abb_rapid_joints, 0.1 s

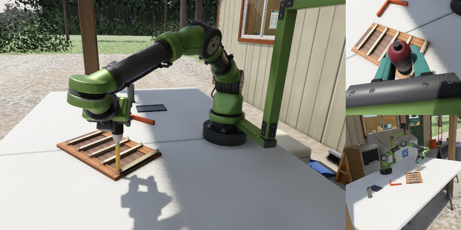R joints -50 57 -23 56 -76 145 -103, 392 184 160, -23 -80 -55, -96 28 0, 35. Camera 393 787 382, -22 -92 -33, -97 22 2
MoveAbsJ [-49.9,57.2,-23.3,56.4,-76.3,145.4,-103.1], vmax, fine, tool0;
g_MoveTo 35.0;

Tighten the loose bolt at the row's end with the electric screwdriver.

MoveAbsJ [-49.7,57.4,-23.3,56.7,-76.2,145.2,-103.1], vmax, fine, tool0;
g_MoveTo 24.9;
